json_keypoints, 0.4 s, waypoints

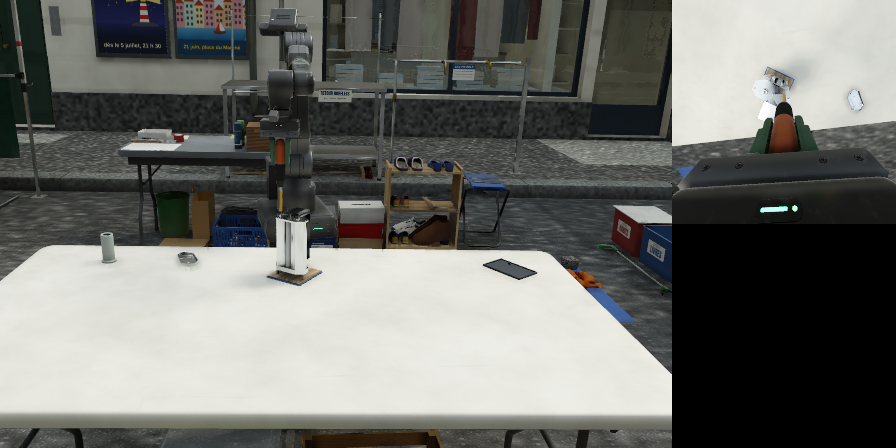R 502 -136 1135, -1 1 -100, -27 -96 0, 30. Base. Camera 2268 -432 1518, -92 25 -31, 25 97 2
{"arm": {"points": [503.4, -137.2, 1254.9, 508.5, -112.5, 1135.0, 494.9, -160.5, 1134.9]}, "base": [0.0, 0.0, 0.000]}

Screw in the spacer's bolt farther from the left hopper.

{"arm": {"points": [502.5, -136.0, 1244.7, 504.0, -125.5, 1124.8, 498.4, -145.2, 1124.7]}, "base": [0.1, 0.2, 0.000]}
